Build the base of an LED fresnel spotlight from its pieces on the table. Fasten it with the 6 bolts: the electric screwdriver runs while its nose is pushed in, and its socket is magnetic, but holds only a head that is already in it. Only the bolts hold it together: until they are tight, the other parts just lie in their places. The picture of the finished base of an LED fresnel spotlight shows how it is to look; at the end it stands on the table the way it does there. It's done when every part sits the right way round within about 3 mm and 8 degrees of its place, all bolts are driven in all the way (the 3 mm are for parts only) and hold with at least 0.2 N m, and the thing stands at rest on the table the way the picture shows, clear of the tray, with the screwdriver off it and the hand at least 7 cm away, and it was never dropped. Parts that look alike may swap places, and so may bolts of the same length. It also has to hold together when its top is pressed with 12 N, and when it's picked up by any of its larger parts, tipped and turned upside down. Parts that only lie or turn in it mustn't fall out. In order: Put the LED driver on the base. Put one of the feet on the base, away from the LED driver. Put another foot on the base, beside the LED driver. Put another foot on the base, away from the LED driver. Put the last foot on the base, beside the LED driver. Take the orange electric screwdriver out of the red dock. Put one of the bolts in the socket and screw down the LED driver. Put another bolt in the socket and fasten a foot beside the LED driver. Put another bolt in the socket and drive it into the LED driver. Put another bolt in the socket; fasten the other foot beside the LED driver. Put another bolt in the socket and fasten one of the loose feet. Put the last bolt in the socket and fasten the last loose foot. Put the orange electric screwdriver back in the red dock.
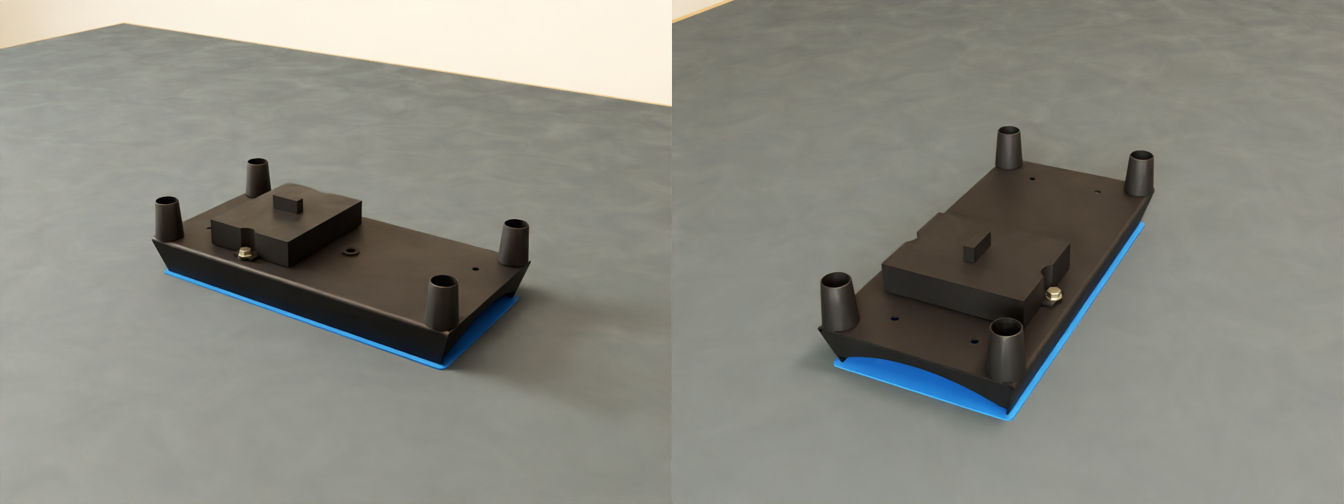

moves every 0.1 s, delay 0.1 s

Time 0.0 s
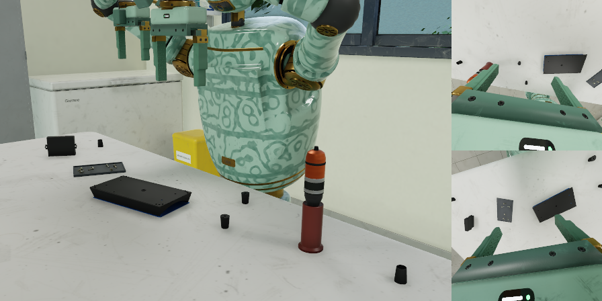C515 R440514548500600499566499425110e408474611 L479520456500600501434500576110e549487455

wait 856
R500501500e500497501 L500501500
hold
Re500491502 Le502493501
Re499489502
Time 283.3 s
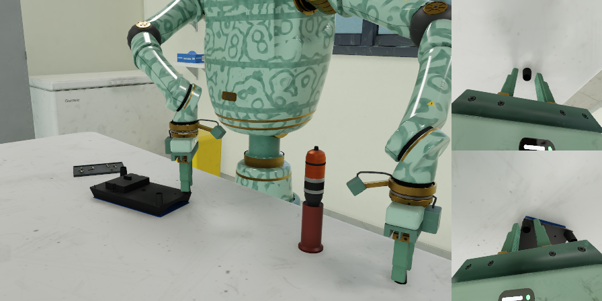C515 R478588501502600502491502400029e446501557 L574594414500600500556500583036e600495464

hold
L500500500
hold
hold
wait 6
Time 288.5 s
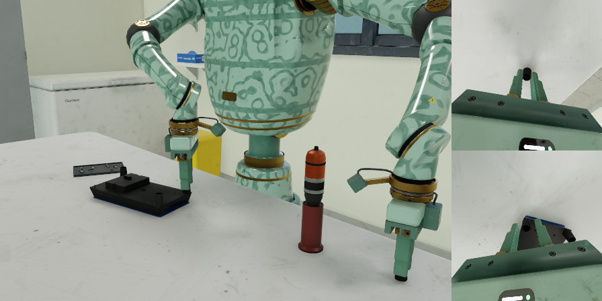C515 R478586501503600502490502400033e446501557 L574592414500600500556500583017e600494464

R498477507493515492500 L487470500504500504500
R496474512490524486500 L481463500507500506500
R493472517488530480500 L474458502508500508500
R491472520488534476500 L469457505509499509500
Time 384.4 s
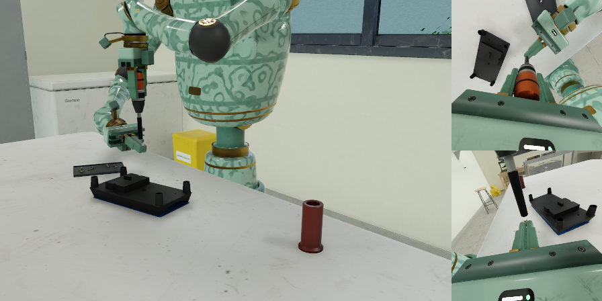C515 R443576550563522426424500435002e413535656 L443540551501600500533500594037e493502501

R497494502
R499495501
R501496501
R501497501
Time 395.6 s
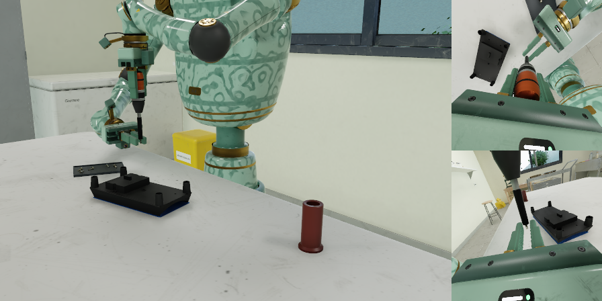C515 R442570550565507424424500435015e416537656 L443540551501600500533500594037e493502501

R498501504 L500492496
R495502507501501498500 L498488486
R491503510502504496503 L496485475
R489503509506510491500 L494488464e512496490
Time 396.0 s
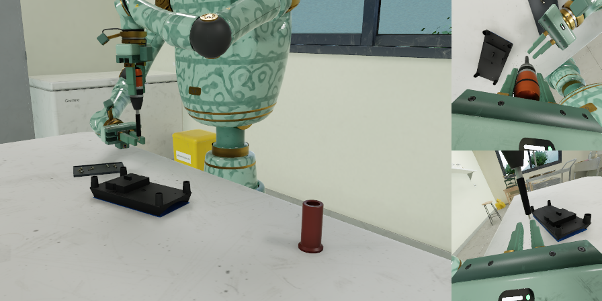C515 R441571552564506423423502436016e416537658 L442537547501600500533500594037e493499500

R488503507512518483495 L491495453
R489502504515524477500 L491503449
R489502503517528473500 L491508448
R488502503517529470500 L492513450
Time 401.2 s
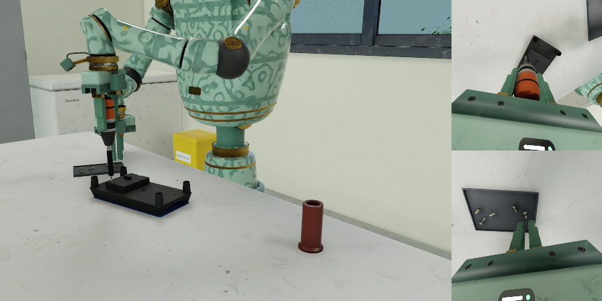C515 R420589570500600501582500557009e416537642 L433551503501600500533500594036e503511500

hold
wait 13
L501500500
L502501500
L503502499
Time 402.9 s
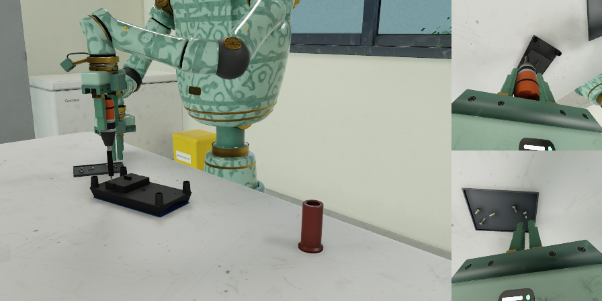C515 R420589570500600501582500557009e416537642 L433551503501600500533500594036e503511500

L503502499500500501500
L503503499
L502504500
L501504500
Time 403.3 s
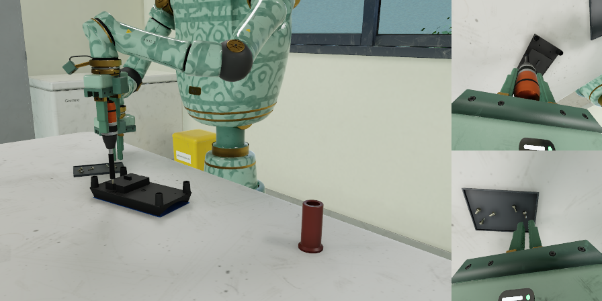C515 R420589570500600501582500557009e416537642 L434553502500600500533500594036e505512500

L501504500
L501504500
L501504501
L500503501
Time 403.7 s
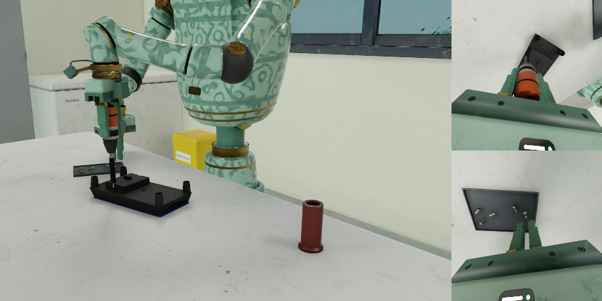C515 R420589570500600501582500557009e416537642 L435556502500600500533500594036e506514501

L500502501
L500501500
L501501500
L500500501
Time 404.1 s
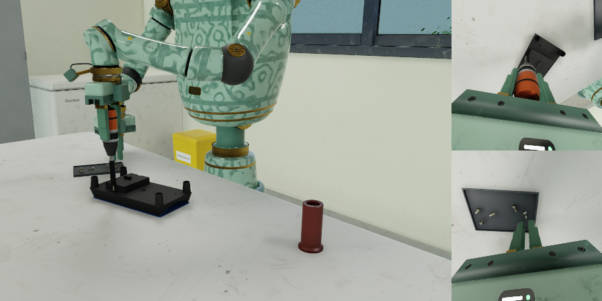C515 R420589570500600501582500557009e416537642 L435557502500600500533500594036e506515501

L500500501
hold
hold
L500500500
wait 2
L500501500
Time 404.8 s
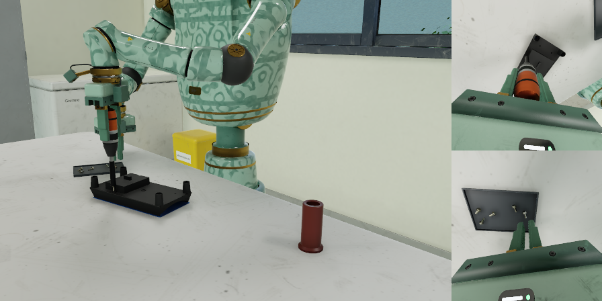C515 R420589570499600501582500557009e416537642 L435558502500600500533500594036e505515502

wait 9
L500500500
L501498500
L501498500
hold
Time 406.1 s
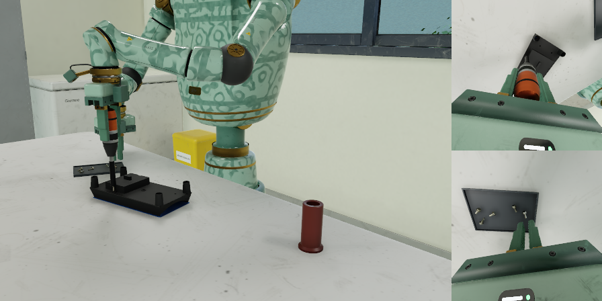C515 R420589570500600501582500557009e416537642 L435558502500600500533500594036e506515502

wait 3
L501499500
hold
L500500501
L500500501
hold
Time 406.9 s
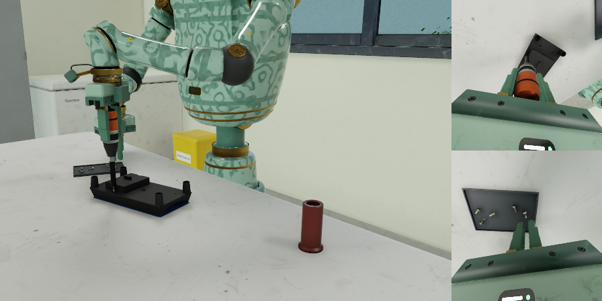C515 R420589570499600501582500557009e416537642 L435558502500600500533500594036e506515502

L501499500
hold
hold
L500499500
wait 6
L501499501
hold
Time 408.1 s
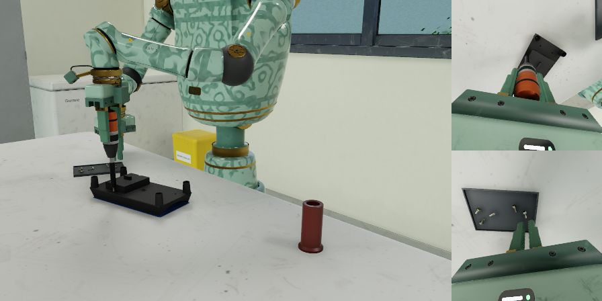C515 R420589570500600501582500557009e416537642 L435558502500600500533500594036e506515502

L501500500
L501501500
L501502501
L501502501
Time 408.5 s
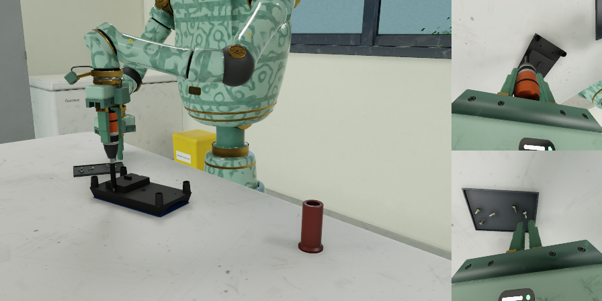C515 R420589570500600501582500557009e416537642 L435559502500600500533500594036e506515502

L500501501
L500502501e499504504
hold
L501503500
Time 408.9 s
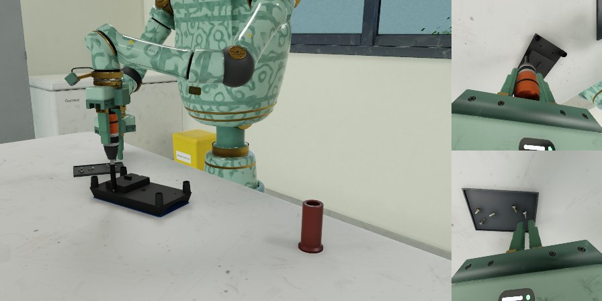C515 R420589570499600501582500557009e416537642 L435559502500600500533500594036e506516503

L500503500
L500504501
L500503501
hold
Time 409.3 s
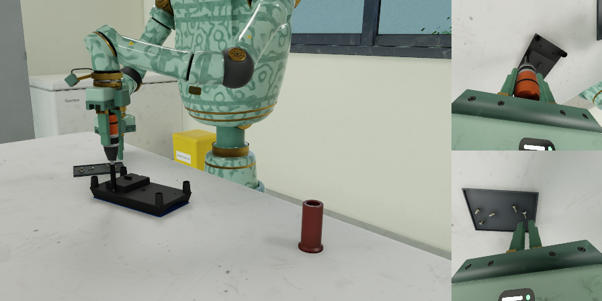C515 R420589570499600501582500557009e416537642 L435560502500600500533500595036e506517503

L500503500
L501503500
hold
L501503501
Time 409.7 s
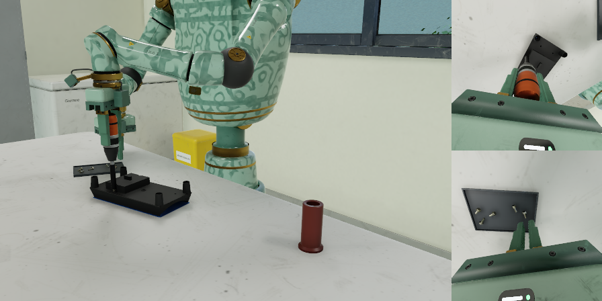C515 R420589570499600501582500557009e416537642 L435560502500600500533500594036e506517503

hold
L501503500
L501503500
L501504500
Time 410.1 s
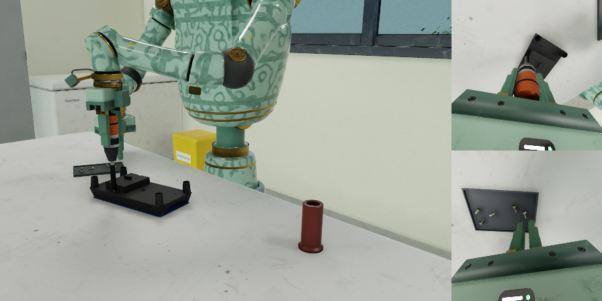C515 R420589570499600501582500557009e416537642 L435560502500600500533500594036e506517503

hold
hold
hold
hold
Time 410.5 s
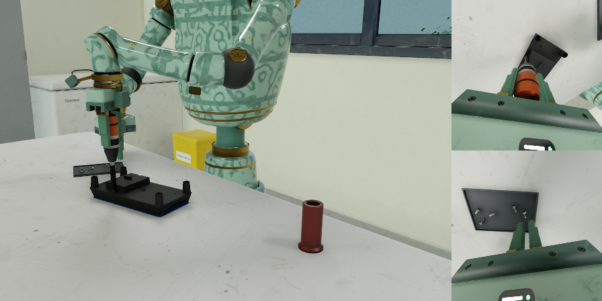C515 R420589570499600501582500557009e416537642 L435561502500600500533500595036e506517503

L501503501
hold
L500503501
hold
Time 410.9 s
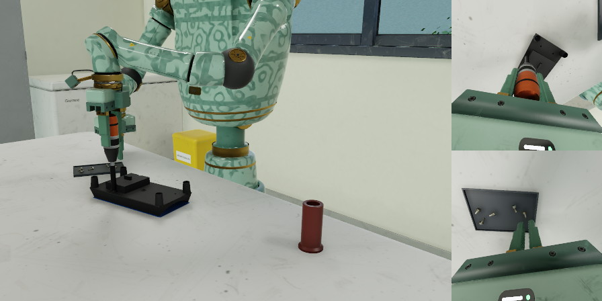C515 R420589570499600501582500557009e416537642 L435561502500600500533500595036e506517503

hold
hold
L501503500
hold
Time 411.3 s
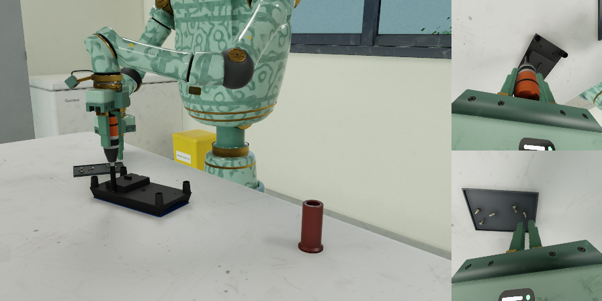C515 R420589570499600501582500557009e416537642 L435561502500600500533500595036e506517503

hold
hold
hold
L501503501
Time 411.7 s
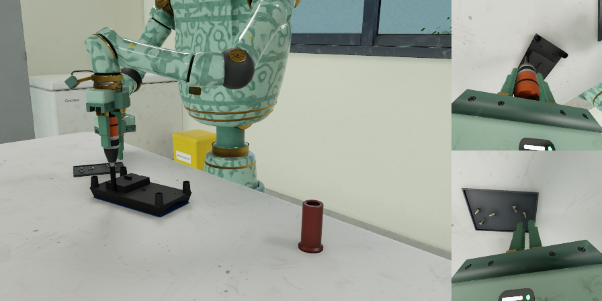C515 R420589570499600501582500557009e416537642 L435561502500600500532500595036e506517503

hold
hold
hold
hold
